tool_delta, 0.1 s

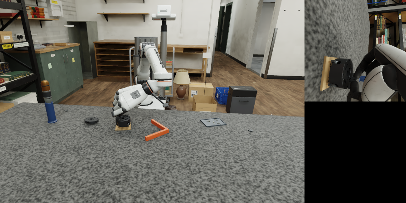R -173 426 911, -59 67 44, -63 -4 -78, 0, tips 25 51 154, 26 80 156, 9 64 89, -14 61 79, -31 60 72. Base. Camera 487, 0 36 93, 100 -1 0

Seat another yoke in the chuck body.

R500500500500500500500t503513494i503486493m500500500r500500500l501500500 B500500500
